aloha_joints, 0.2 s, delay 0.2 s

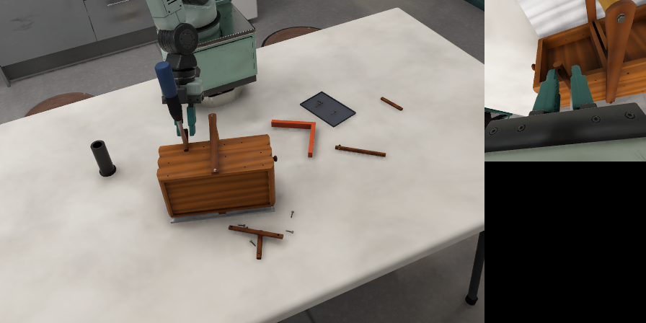R joints 44 30 24 142 42 -19 -43, 356 -183 172, 36 -18 -91, 44 90 -1, 21. Camera 1240 -337 920, -67 22 -70, 39 92 -8
[0.761, 0.517, 0.425, 2.480, 0.741, -0.328, -0.745, 0.22]

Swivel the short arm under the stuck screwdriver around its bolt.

[0.764, 0.517, 0.429, 2.480, 0.738, -0.326, -0.742, 0.21]
